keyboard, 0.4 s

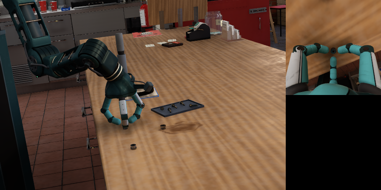R -99 423 1218, 0 100 0, -81 0 -58, 27, tips 0 -22 137, 19 11 136, -19 11 136. Base. Camera 1194, -3 27 96, 99 11 0

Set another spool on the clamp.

> f12 x1
